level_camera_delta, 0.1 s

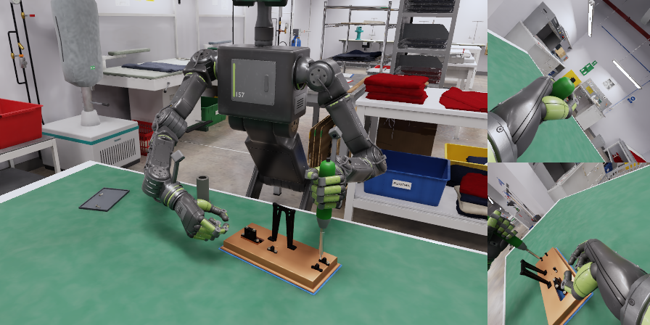R -28 474 821, 93 37 9, 5 13 -99, 4, tips 17 33 106, 18 61 108, 7 43 74, -10 40 66, -21 39 60. L 127 327 727, -85 -6 -52, -52 12 84, 0, tips 36 -63 103, 20 -36 70, 5 -34 70, -9 -31 65, -22 -30 63. Base. Camera 562, 0 36 93, 100 -1 0

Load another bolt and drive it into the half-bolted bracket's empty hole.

R500500500500500500501t500500500i500500500m500500500r500499500l500500500 L500500500500500499500t499498498i502492486m500489489r499487489l501490485 B500500500
